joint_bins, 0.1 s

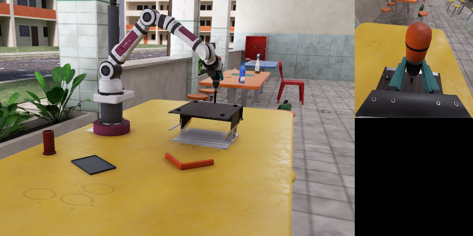R joints 1 35 89 38 89 34, 447 199 1026, 1 87 -50, 100 -1 0, 34. Camera 773 -1317 1193, -31 92 -23, 94 33 3

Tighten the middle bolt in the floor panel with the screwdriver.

128 128 128 128 128 128 4
